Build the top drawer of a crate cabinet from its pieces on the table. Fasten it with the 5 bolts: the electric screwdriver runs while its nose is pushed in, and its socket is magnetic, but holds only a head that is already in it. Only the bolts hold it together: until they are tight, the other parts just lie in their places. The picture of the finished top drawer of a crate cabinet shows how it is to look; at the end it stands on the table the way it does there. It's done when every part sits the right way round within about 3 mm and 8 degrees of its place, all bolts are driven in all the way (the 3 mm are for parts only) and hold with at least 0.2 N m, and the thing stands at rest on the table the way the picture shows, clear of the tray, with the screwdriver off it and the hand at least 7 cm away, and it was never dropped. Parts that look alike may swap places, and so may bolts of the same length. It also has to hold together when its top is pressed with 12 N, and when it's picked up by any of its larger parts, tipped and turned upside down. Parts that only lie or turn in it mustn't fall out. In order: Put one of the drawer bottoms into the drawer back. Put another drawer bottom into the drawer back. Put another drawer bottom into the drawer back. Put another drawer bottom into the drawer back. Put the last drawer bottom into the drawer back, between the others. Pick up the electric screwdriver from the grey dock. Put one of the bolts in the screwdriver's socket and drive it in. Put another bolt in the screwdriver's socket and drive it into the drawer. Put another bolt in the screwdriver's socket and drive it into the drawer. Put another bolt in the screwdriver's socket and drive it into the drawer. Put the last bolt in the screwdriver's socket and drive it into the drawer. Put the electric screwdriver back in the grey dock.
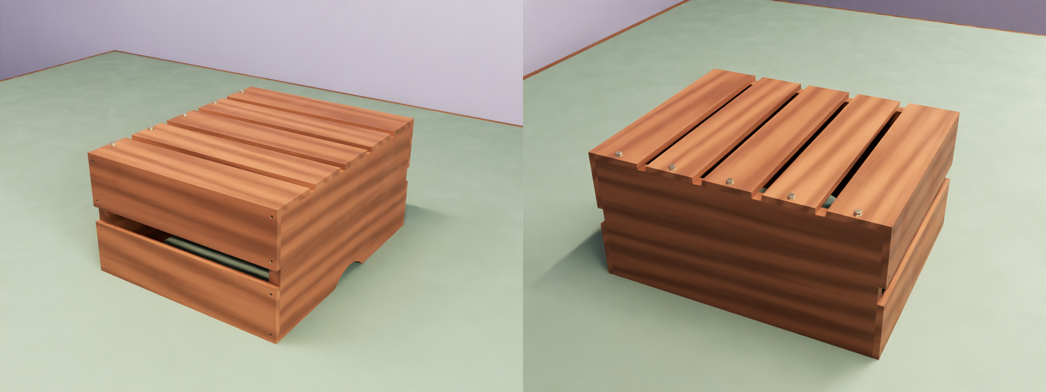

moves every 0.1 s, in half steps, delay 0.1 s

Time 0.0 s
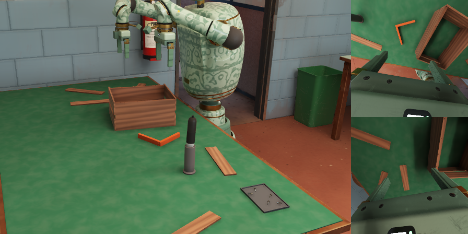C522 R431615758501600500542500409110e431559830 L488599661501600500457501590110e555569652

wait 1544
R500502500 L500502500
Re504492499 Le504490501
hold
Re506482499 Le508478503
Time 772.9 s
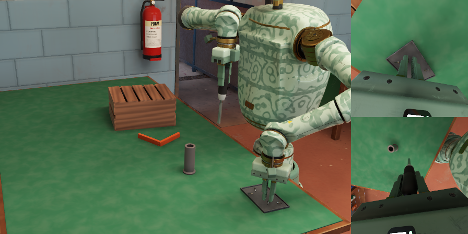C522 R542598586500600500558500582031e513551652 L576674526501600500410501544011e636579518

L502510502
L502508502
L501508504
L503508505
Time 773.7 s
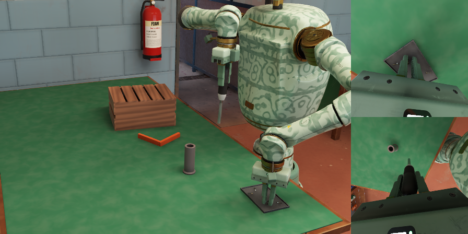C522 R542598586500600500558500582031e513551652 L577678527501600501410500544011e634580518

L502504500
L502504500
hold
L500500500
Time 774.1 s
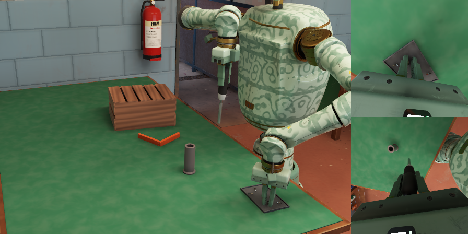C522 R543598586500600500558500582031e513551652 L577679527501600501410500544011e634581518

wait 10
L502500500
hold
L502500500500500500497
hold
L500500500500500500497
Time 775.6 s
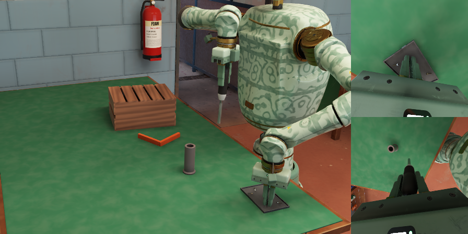C522 R542598586500600500558500582031e513551652 L577679527501600501410500544005e634581518

hold
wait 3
L500500500500500500506
hold
hold
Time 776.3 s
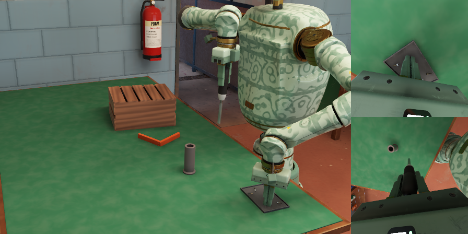C522 R542598586500600500558500582031e513551652 L577679527501600501410500544002e634581518

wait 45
L502496502
L500492502
L500484502
L500476502
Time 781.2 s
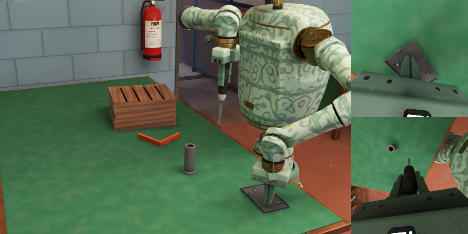C522 R542598586500600500558500582031e513551652 L577678527501600501410500544002e634580518

L497470504502498500500
L495466509508496503500
L487466520515492506500
L478468535525486510500
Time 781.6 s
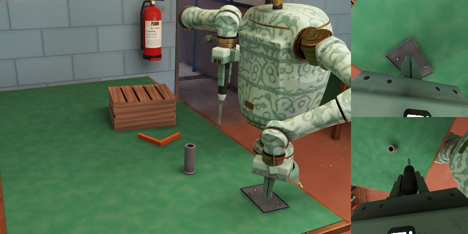C522 R542598586500600500558500582031e513551652 L576673528500600503409499542002e637578518

L473470546533480511500
L467472554541476512500
L465474557545474511500
L465474557547476511500
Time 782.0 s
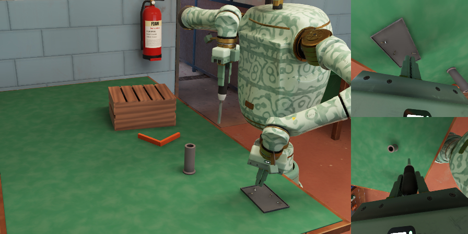C522 R542598586500600500558500582031e513551652 L570666538489595528405481525002e638576518

L465472557549476510500
L463470557549476508500
L463470557549478508500
L465470555550480506500
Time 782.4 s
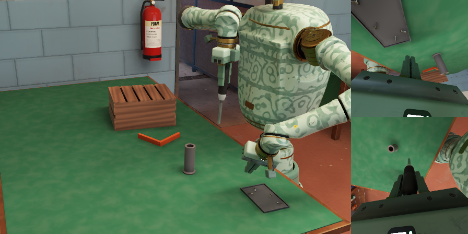C522 R543598586500600500558500582031e513551652 L562660550476579556404471499002e637578518

L465470555550482504500
L465470553550482502500
L468470550549484499500
L473472546545490499500e494548513
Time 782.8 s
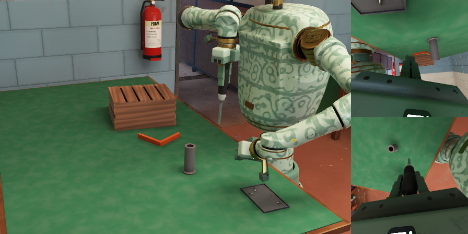C522 R542598586500600500558500582031e513551652 L555654560466558574406473479002e634582518

L475474543540492500500e509572524
L477474543543492498500e519592537
L476470549547492497500e516606553
L476470551547492497500e511604562
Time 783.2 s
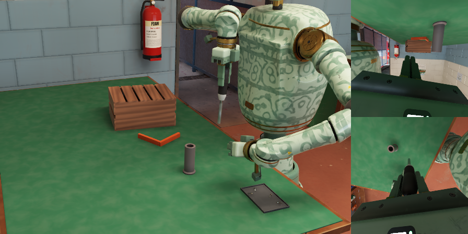C522 R542598586500600500558500582031e513551652 L549648571461529587408485464002e635596523

L476474551545494497500e502594565
L476478549535498497500e493576558
L477484547525498498500e489558547
L479490543514498498500e490542539
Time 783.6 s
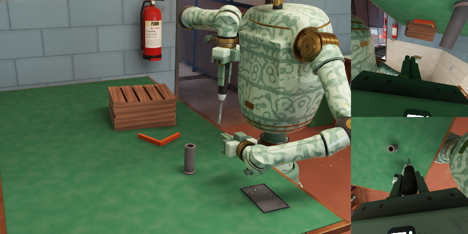C522 R542598586500600500558500582031e513551652 L543643581458503591409498458002e635616536

L482494538e491534533
L487498530
L493500521e495518519
L496498510
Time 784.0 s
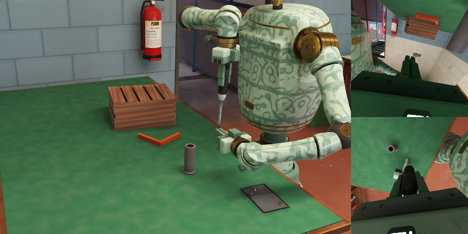C522 R542598586500600500558500582031e513551652 L540642588457500590410500457002e634623542

hold
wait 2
L500500502
hold
hold
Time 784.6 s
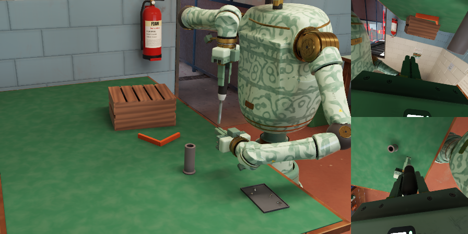C522 R542598586500600500558500582031e513551652 L539642589457500590410500457002e633624544

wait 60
R500500502
R497504504
R495508505
R495508505
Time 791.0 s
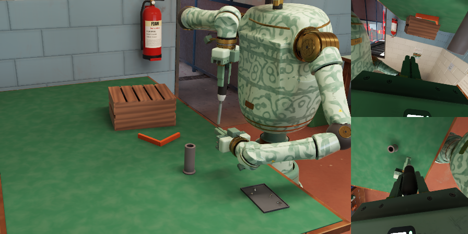C522 R542599586500600500558500582031e512551653 L539642589457500590410500457002e633624544

R498508502 L502498500
R500506500
R502506500
R502506500
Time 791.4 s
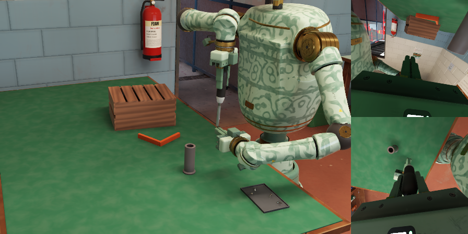C522 R541601587500600500558500582031e512553653 L540642589457500590410500457002e633624544

R502506500
R502508500
R502512500
R502512502
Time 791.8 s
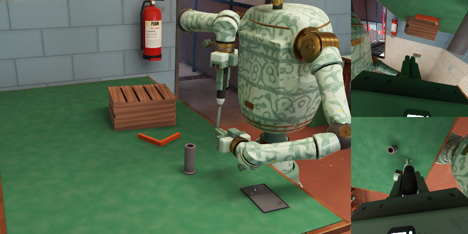C522 R542602586500600501558500582031e512554653 L540643589457501590410500457002e633624544

R502512502 L500494502502500502506
R502512502
R500510500
hold
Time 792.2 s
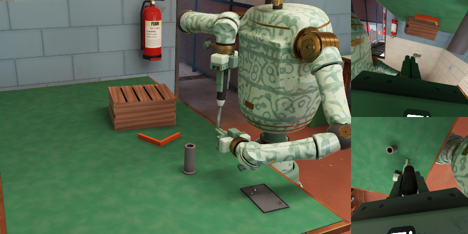C522 R542604587501600501558499582031e512555653 L540643589457501590410500457002e633624544

R498502502
R500496502
R500494500 L500496500502500500506
R502496500
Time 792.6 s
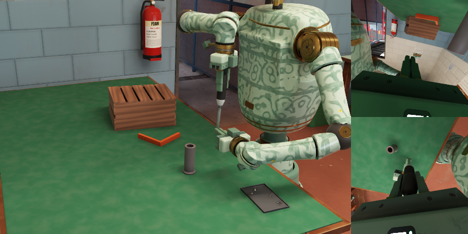C522 R542603586501600500558499582031e511555653 L539642589457500590410500457002e633624544

hold
R500498502
hold
hold
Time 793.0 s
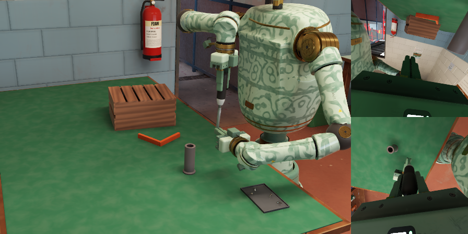C522 R542603586500600500558500582031e512554653 L539642589457499590410500457002e633624544

hold
hold
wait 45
L502500500500500500515
L502500500500500500509
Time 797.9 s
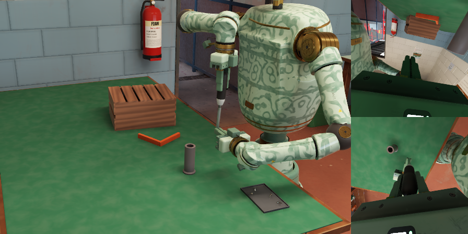C522 R542603586501600500558500582031e511554653 L539642589457499590410500457002e633624544

hold
hold
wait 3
R502494500 L503498496e501504504
R502488502 L505498491
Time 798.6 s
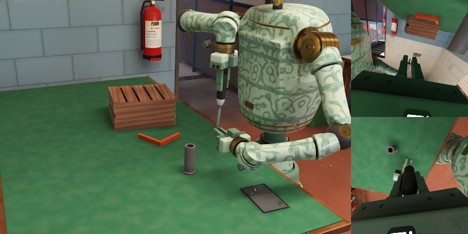C522 R541603586500600500558500582031e512554653 L540642589457499590410500457011e633624544

R502480502 L508500485e505506509
R499474504 L512500478498500500500
R492472513 L515504468492500501500
R482472524 L520506461486502502500
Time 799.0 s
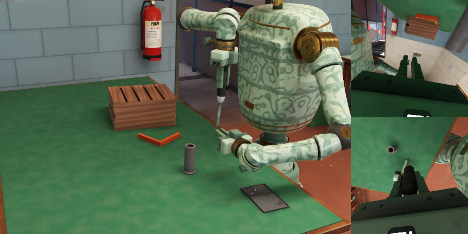C522 R542600587500600500558500582031e512552653 L541642586457500590410500457011e635625545

R469478542 L523512459475504504500
R457484556 L523518457463504504500
R445492570 L525524453455504505500
R437498577e455510580 L528528452448508506500
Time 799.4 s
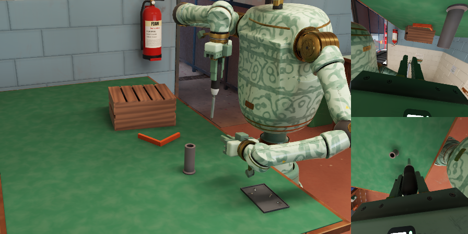C522 R535595595500600500558500582031e506549662 L546645576459515590409490460011e638619540

R433498581 L528528450446510506500e518464474
R433498583 L528526448446512506500
R435502583 L532528448447516504500
R439504584 L534528451447518504500
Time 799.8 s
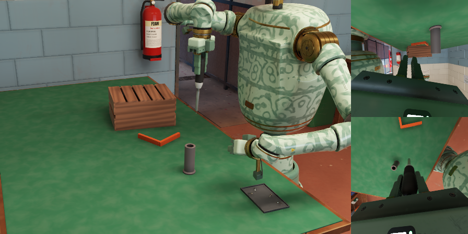C522 R521595611500600500558500582031e497551680 L552651566463547580407473473011e642611534

R437502583 L534526451447520502500
R435500583 L534526451447520500500
R434500585e494520588 L534526451450522498500
R434502585 L536526449452524497500
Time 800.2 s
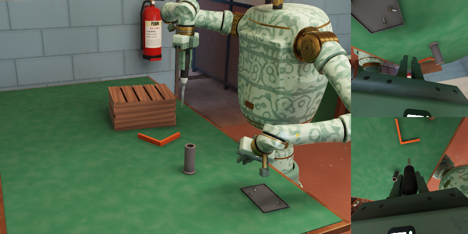C522 R508596628500600500558500582031e493553699 L559657555472574561406466499011e645603529

R434502585 L538526447452526495500e505480491
R434500585 L540526450451528490500
R434500587 L544524454453528489500
R434500587 L547520461455528489500
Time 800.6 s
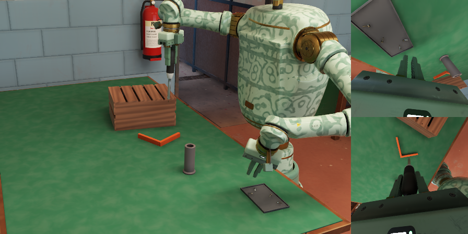C522 R494596646500600500558500582031e494558718 L567663544485592535407475527011e646598527

R436500585 L547520469459526488500
R439500582 L542520474465522489500
R442504574 L533522481473518490500
R448508563 L522524489483512493500
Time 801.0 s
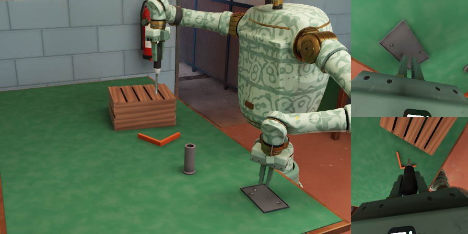C522 R480597664500600500558500582031e498560732 L576667537497600508413494549011e648594526

R462512549 L511524496
R475514533 L504520499
R489518517 L502514500498500500500
R497518506 L502508502
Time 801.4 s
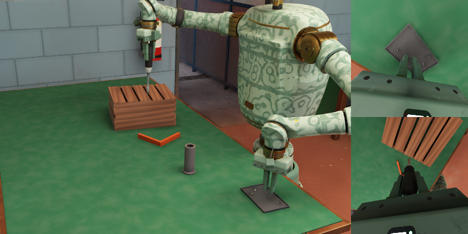C522 R471600674500600500558500582031e501563738 L579672535501600501416500554011e648597527

R502514502
R502508502 L500500500
hold
hold
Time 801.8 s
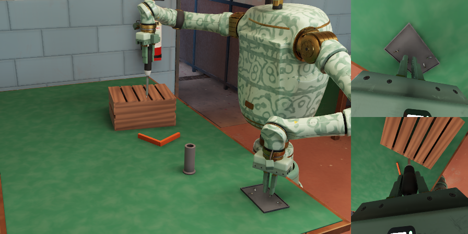C522 R471603675500600500558500582031e501565739 L579673535501600500416501554011e648598527

hold
hold
hold
hold
L502500500
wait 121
R498498502
R496498501
R493500503
R491500503
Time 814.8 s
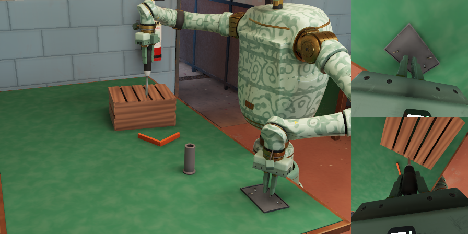C522 R470603675500600500558500582031e501566739 L579673535501600500416501554011e648598527

R495502503
R498504502
R500506500
R502506500
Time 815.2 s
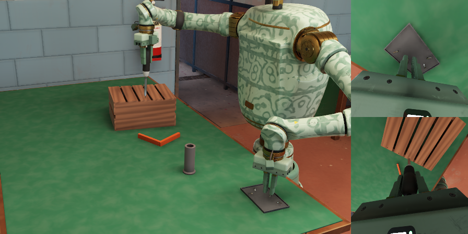C522 R469604676500600500558500582031e501566739 L579673535501600500416501554011e648598527

R502504500
R502504500
R502504500
R502506500e500512498
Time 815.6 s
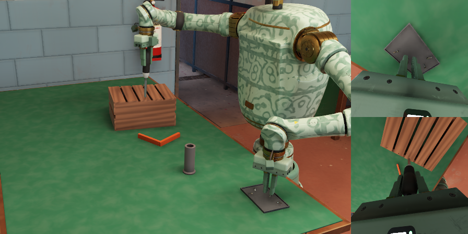C522 R469606676500600500558500582031e501567739 L579673535501600500416501554011e648598527

R500498500e500500500
hold
hold
hold
